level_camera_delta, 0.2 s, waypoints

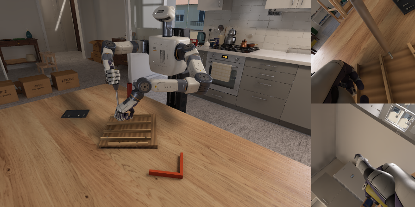R -161 252 885, 83 -24 -50, -55 -25 -80, 0, tips 68 94 80, 22 45 86, 5 42 82, -11 40 79, -29 46 76. L -157 500 829, 1 100 0, 94 0 35, 3, tips 18 -34 106, 18 -61 108, 6 -43 74, -10 -40 66, -21 -39 59. Base. Camera 564, 1 43 90, 100 -1 0

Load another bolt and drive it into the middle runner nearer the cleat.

R505500497501500500500t497501501i500499496m500499494r500501495l500500498 L503500497500500501499t500500500i500500500m500500500r500500500l500500500 B501533533
